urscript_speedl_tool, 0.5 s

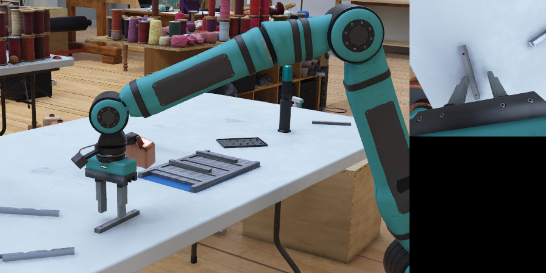R -196 543 1432, 1 100 1, -86 1 52, 44. Base. Camera 572, 1 25 97, 100 -2 0

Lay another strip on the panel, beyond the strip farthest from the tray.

speedl(in_tool([0.003, -0.030, -0.001, 0.00, 0.00, 0.00]), a=5)
rq_move(152)
set_base([0.000, 0.000, 0.000])
